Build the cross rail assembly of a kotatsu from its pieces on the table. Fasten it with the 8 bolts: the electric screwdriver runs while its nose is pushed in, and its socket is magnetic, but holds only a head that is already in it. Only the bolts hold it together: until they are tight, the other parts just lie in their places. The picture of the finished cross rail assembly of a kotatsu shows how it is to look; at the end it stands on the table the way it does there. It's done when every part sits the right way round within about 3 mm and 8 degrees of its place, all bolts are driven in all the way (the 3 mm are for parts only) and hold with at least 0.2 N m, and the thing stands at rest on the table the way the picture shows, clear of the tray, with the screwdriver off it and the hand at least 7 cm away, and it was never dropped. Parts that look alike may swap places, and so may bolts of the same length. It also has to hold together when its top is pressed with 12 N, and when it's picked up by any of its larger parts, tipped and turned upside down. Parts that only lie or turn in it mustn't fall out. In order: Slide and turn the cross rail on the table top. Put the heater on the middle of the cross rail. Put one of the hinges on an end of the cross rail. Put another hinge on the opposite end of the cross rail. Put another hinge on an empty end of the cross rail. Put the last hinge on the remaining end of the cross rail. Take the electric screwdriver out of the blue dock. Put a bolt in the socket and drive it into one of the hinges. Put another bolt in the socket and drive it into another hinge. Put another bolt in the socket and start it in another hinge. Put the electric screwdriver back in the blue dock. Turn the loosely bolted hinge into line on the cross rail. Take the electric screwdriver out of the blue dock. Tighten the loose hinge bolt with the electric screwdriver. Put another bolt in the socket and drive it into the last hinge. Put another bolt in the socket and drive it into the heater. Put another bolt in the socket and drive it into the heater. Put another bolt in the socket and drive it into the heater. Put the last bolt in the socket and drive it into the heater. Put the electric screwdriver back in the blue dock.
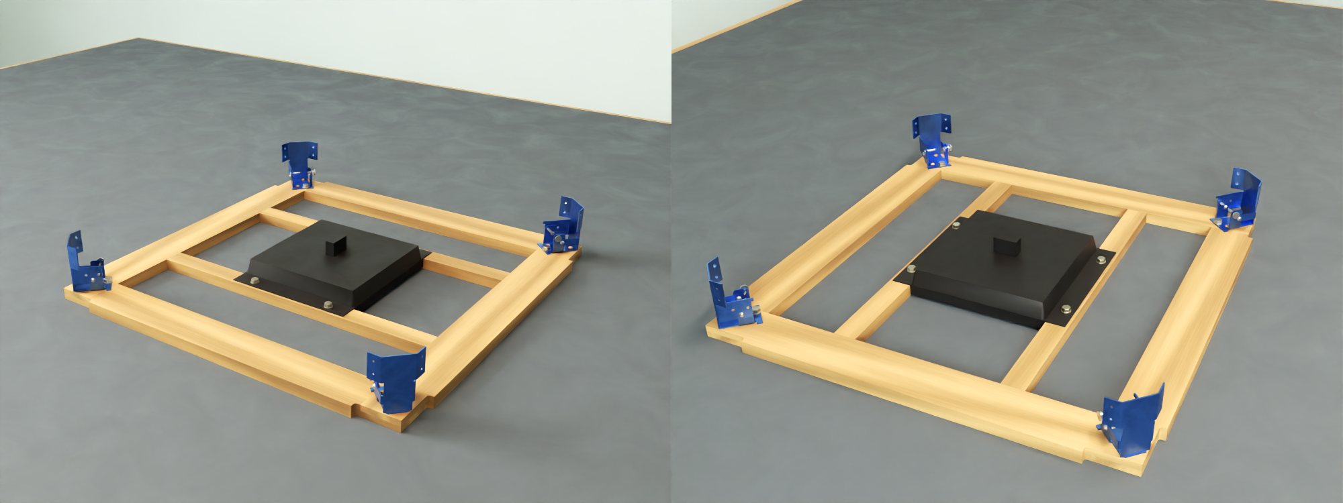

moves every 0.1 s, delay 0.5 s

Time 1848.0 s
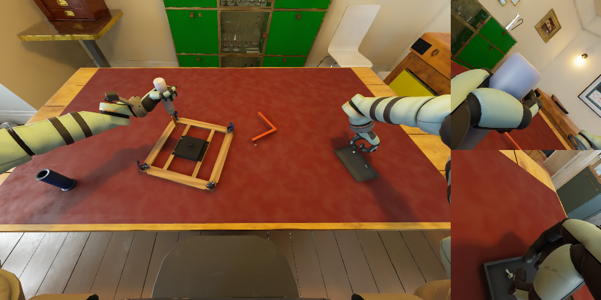C557 R630625338503600494581494441002t515529591i515550591m505537562e603545291 L459574351598496479479506402000t531445585i516471561m505472560e379558274 E500546

R500505498
R500503498
R500502498
R499501498 Lm500490487
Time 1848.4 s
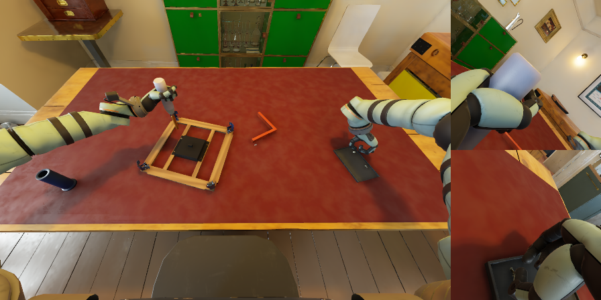C557 R630629338503600494581494441002t515529591i515550591m505537562e602548291 L459574351598496479479506402000t531445585i516471561m504472560e379558274 E500546

hold
hold
Lt498494497
hold
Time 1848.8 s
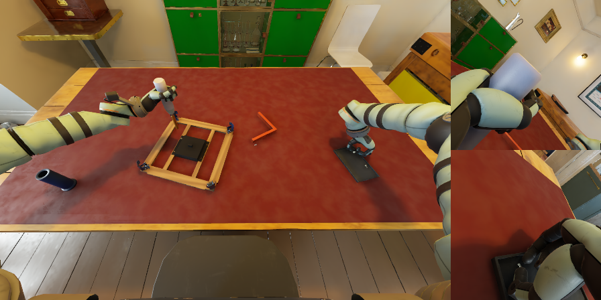C557 R630631338503600494581494441002t515529590i515550591m505537562e601550292 L459574351598496479479506402000t531445585i516471561m504472560e379558274 E500546

Rt500499501 Lm501490487
hold
Rt500498501 Lt497494496
hold
Rt499498501
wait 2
Lt498495497
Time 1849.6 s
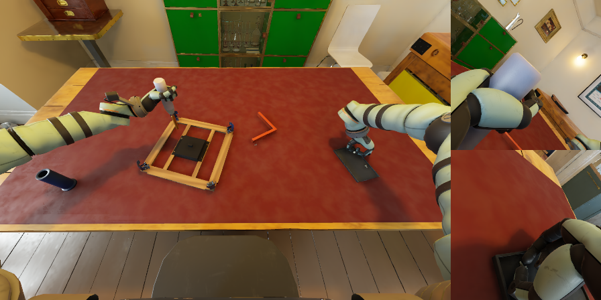C557 R630631338503600494581494441002t515529590i515550591m505537562e602550292 L459574351598496479479506402000t530445585i516471561m504472560e379558274 E500546

Lm500490487
hold
hold
Rt500498501 Lm499490487
hold
Rt500497502
hold
Rt499497502
hold
hold
hold
Lm500490487
hold
hold
Lm501490488
hold
hold
hold
Lm500490487
Rt500498501
Lt498496498
hold
hold
hold
Lt498495497
hold
hold
Lm499490487
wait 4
Lm500490487
hold
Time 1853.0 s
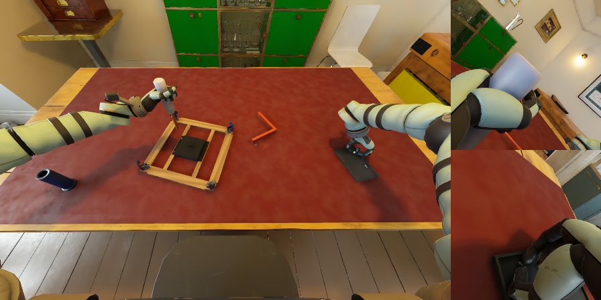C557 R630631338503600494581494441002t515529591i515550591m505537562e602550292 L459574351598496479479506402000t531445586i516471561m504472560e379558274 E500546

Rt500498502
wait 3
Rt500499500 Lm501490487
Rt500502499i500498499
Rt501505497i501496498m500500497
Ri501495498
hold
Rt500502499m500500497
Rt500502500i500498500 Lm500490487
Rm500500497
Rt500503500m500500497 Lt498495496
Rt500503499i500497499
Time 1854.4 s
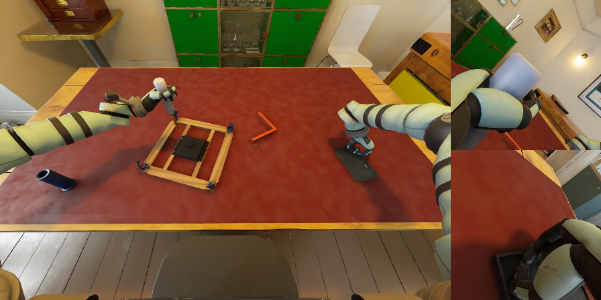C557 R630631338503600494581494441000t515533588i516547590m505537559e602550292 L459574351598496479479506402000t531445586i516471561m505472560e379558274 E500546

Rt500503499m500500498
Rt500503499i501496499m500501498
Lm499490487
Rt500504498
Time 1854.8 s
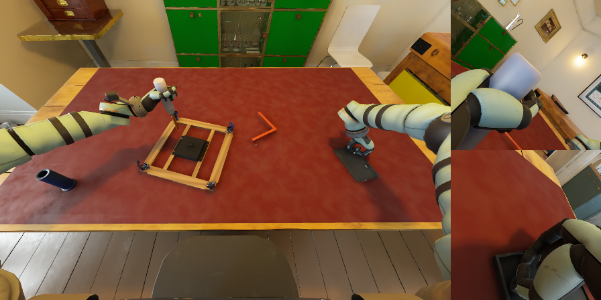C557 R630631338503600494581494441000t515534589i516546590m505537556e601550292 L459574351598496479479506402000t530445586i516471561m505472560e379558274 E500546

Lt499495498
Rt500505498i500496498
R500497499
R500493498 Lt498495497
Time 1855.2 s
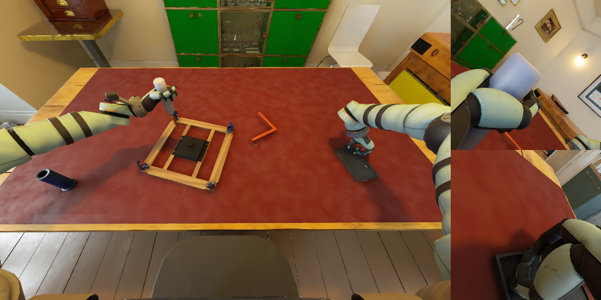C557 R630631338503600494581494441000t515534589i516545591m505537554e602550292 L459574351598496479479506402000t530445585i516471561m505472560e379558274 E500546

R500486498 L502498497m500490487
R500480497 L506497494501501500500
R495477497500501502500 L513496490501503499500i502491485
R484477497498504506500 L522496484501506499500
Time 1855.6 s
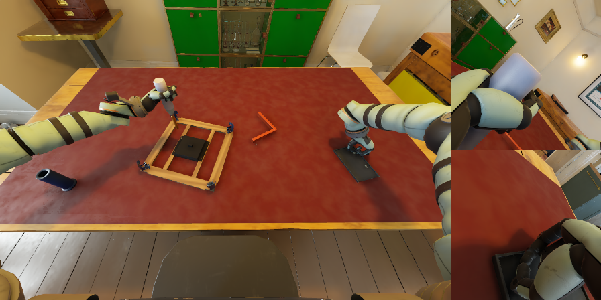C557 R630631338503600494581494441000t515534590i516545591m505538553e602550292 L459574351598496479479506402000t531445586i516471561m504472560e379558274 E500546

R472483495497508510500 L530495478502507498500m501490487
R460491493495511513500 L535495475502508497500
R453496493494512516500 L537495473502509497500
R451498493495513517500 L539494472502509497500
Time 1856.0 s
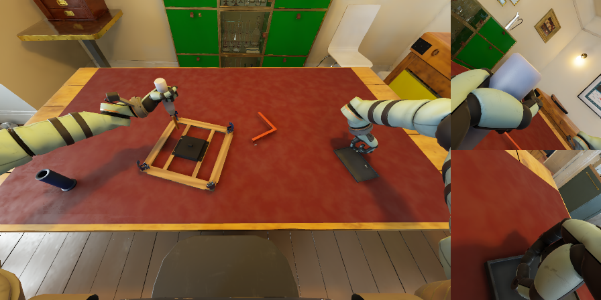C557 R630625337503600494581494441000t515534590i516545591m505538553e604544290 L461573349597495478478506403000t531445585i516471561m504472560e379559274 E500546

R451498492495513517500 L540493472502510497500
R451498493494513517500 L540493473502510497500
R451498493494513517500 L539494473502509497500
R452498493494514517500 L538494473502509497500m500490487
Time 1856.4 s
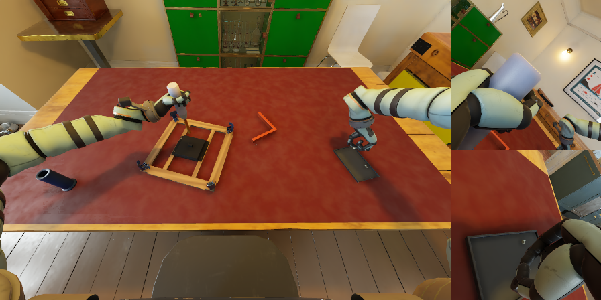C557 R616619336486598489573503432000t515534590i516545591m505538553e602540291 L475572340594492467468510406000t531445585i516471561m505472560e383563277 E500546

R452498492494514517500 L539494472502509497500
R451498492495513517500t501504498 L540494471502509497500
R451499491495513517500 L539494472503509498500
R452500489494513517500t501505497 L537494473503509498500m499490487
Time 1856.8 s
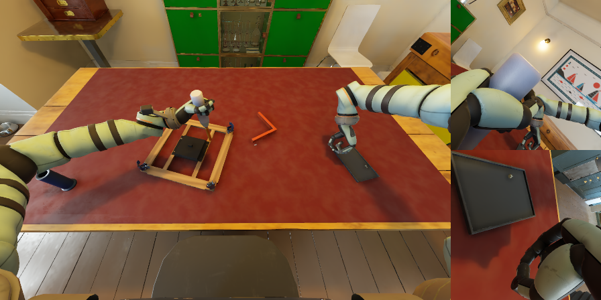C557 R595619333460591487556513418000t515535590i516545591m505538553e601542292 L493570328587488453455514412000t531445585i516471561m505472560e390568283 E500546

R451500489495514517500 L531498477502507498500
R451499489495514517500 L522505485501504498500i502492484
R451498489495513518500 L512510492501502499500
R450498491495513518500e500521497 L505511496
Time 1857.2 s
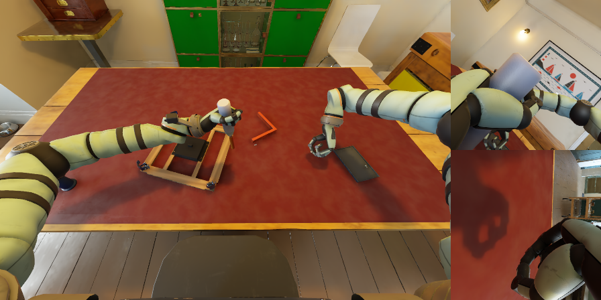C557 R574618330437577490535517408000t515535590i516545591m505538553e602547291 L511568316579485441444519420000t531445585i516471561m505472560e402573289 E500546

R452498492495513516500 L501508498
R456497493495512514500 Lt497495497
R466494495496509511500
R481491496498505506500 Lm500490487
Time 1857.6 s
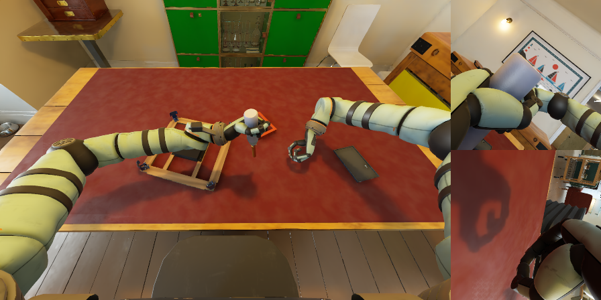C557 R553619326419559498512514402000t515535590i516545591m505538553e604555289 L524569308573483433437523426000t531445585i516471561m504472560e411577292 E500546

R492492497
R497495498500501501500
Lm501490487
hold
